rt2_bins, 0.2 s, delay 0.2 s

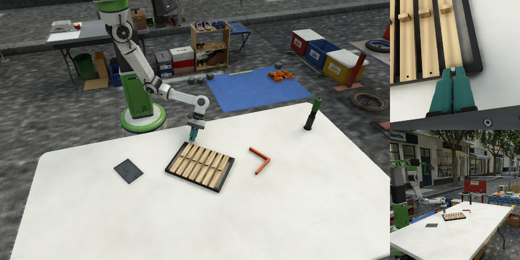R 643 281 43, 49 -42 -77, -64 -76 0, 6. Base. Camera 1609 83 1032, -71 16 -68, 24 97 -3

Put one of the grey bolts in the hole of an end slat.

0 129 128 127 128 128 128 255 128 128 128
